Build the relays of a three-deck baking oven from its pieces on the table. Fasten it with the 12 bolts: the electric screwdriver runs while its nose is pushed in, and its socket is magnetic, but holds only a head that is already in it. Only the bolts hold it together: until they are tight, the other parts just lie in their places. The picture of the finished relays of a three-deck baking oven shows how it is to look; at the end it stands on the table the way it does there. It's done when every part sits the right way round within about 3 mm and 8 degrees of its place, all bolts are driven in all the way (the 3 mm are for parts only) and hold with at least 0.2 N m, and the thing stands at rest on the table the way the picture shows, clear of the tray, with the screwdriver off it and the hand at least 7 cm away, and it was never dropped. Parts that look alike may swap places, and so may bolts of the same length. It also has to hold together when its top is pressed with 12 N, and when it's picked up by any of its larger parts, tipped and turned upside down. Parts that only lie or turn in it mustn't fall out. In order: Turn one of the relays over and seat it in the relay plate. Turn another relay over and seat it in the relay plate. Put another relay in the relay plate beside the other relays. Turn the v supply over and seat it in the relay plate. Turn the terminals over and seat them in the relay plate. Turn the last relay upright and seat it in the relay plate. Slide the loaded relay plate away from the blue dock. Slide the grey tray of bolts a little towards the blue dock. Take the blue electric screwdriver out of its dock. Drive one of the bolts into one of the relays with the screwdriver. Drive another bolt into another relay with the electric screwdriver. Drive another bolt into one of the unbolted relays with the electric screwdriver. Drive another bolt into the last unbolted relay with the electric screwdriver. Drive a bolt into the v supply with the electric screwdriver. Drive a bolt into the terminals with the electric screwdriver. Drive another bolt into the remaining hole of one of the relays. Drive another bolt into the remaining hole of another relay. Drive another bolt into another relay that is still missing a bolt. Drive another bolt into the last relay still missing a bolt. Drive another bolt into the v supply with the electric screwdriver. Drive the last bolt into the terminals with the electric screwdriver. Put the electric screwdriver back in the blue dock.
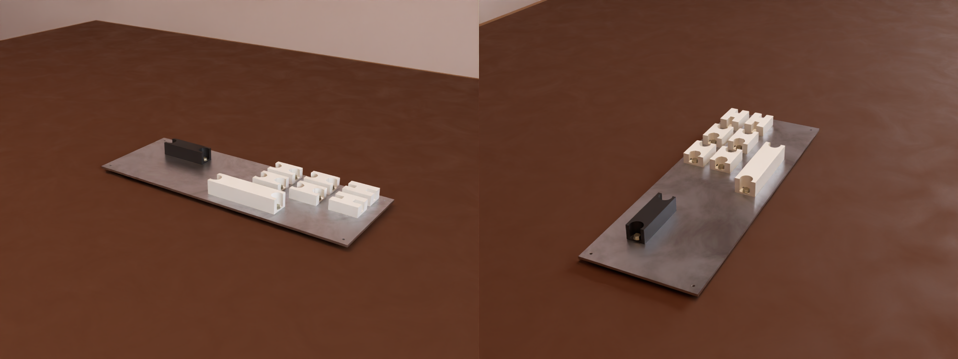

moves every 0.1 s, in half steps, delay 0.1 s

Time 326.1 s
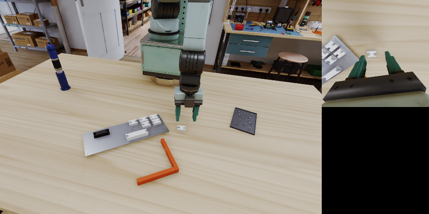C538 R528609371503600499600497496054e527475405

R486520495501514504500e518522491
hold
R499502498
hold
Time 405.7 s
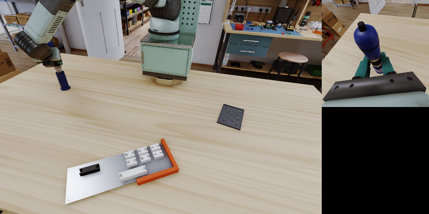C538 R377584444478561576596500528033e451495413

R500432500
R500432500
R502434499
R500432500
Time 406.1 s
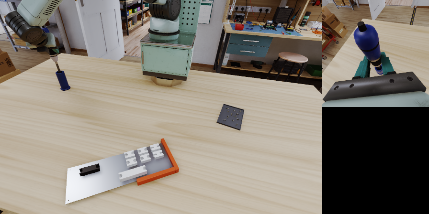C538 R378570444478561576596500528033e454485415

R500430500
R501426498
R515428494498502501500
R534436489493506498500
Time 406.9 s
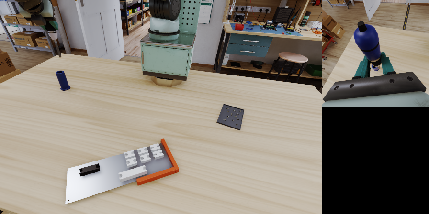C538 R390545440484567572598500522033e466466423

R599500474482516496500
R599502476482516496500
R597502476482514496500
R599504474483516498500
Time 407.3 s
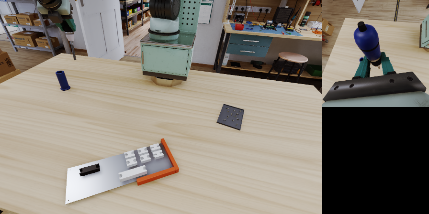C538 R411545435493576564599500511033e476456428

R599506474483516498500
R599506474483514498500
R600506473484514500500
R603508475484516500500
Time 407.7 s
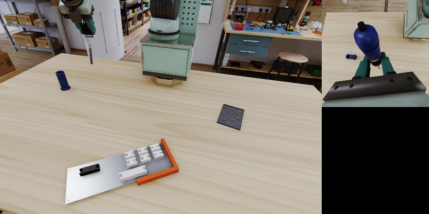C538 R432546430500584554600500500033e486448435

R604512478484516500500
R606514478482514501500
R606514478482514501500
R604514480484514500500
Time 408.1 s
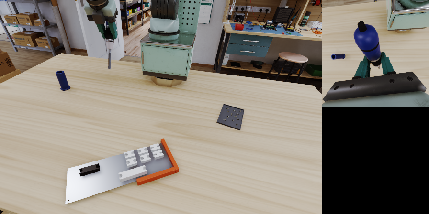C538 R455549425504591542599500489033e495442444

R601516481484514502500
R603518481484514502500
R601518481484514502500
R599518484486514502500
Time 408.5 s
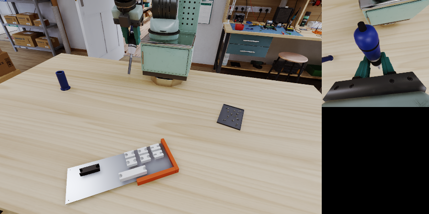C538 R478553421506595530598500478033e501438453

R600520486486512504500
R602522485485512504500
R604524485485514504500
R600526486486514504500
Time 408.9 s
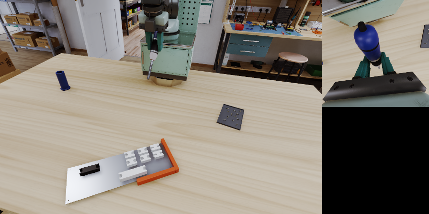C538 R500558418506598518595500469033e506437457

R600528486486512504500
R602528487486512504500
R600528488487512506500
R600528488487512506500
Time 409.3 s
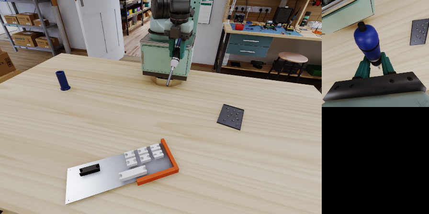C538 R522564415503600508592500460033e513438455

R600528488487512506500e567516478
R598528488487510506500
R600530488487510506500
R600532486487512506500
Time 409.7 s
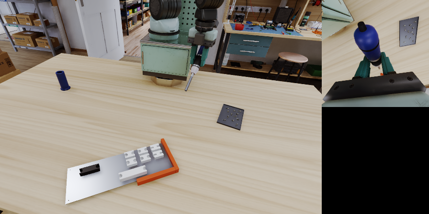C538 R543571413498600498588501452033e527441451

R598532486487512506500
R598532486488510507500
R595530485488510507500
R595530485489512507500
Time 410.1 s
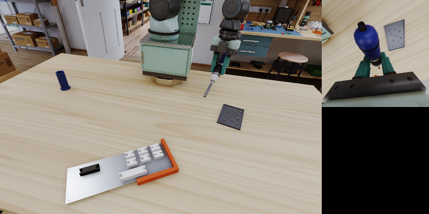C538 R565578410492599489583500444033e548449451

R597530484489512507500
R593530485488510507500
R593534485488510507500
R591538484489510507500
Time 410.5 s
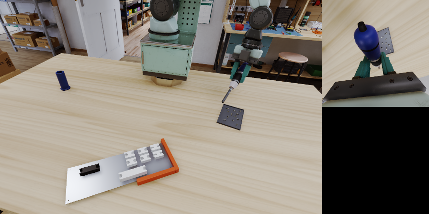C538 R586585407485597482578500437033e567461455

R577544486491508506500
R561550488493506506500
R537552492497504503500
R515548496498502501500
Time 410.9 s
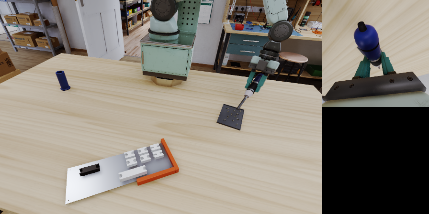C538 R603595404478595477573500432033e582478458

R506548498
R502542499
R500524500
R498508501
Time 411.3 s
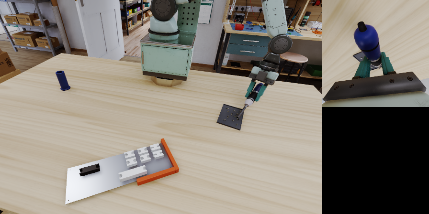C538 R605606403478595476573500431033e586487457

hold
hold
hold
hold
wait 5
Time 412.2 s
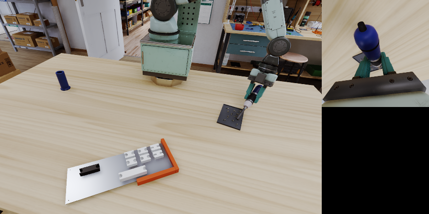C538 R605607403478595476573500431033e587487457

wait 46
R503500497
R506506490
R507510488502498499500
R504510491
R500510494
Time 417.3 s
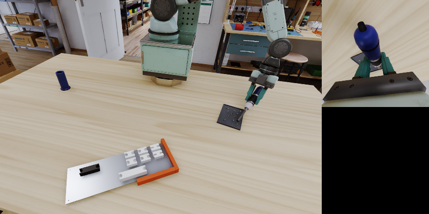C538 R606609402478595477573500432033e587489455

R499510496
R499508498
R498504499
R498502499
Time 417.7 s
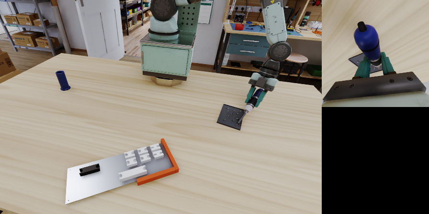C538 R606611401478595476573500432033e588491454

R498500499501500498500
R498500499
R497500497
R495500495
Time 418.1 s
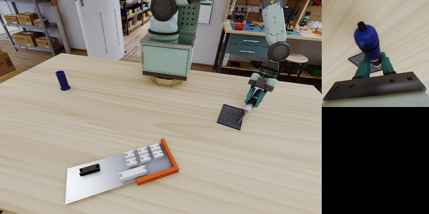C538 R605611400478594476573500432033e588491454

R492500494
R490502494
R490500492
R494500493
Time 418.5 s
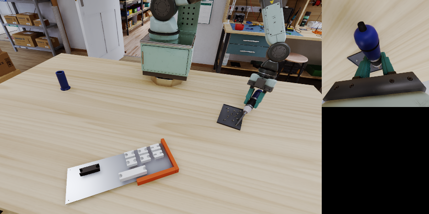C538 R604611399478594476573500432033e587491453

R500500492501504498500
R505500488501510498500
R512500482501516498500
R515502479502522499500
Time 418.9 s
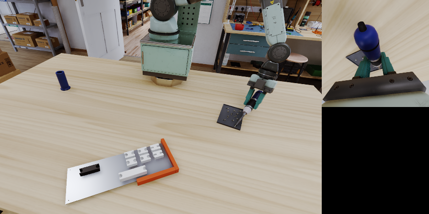C538 R603611397477595477571500429033e587491452

R520500480501524498500
R519500478501524498500
R517500479501524498500
R513500478501524498500
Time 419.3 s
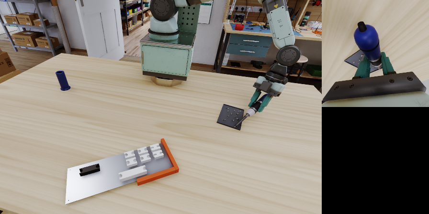C538 R607611393473594481557500418033e588497448

R510500477501524496500
R510500477501524498500
R510500477501524498500
R507500473499526498500
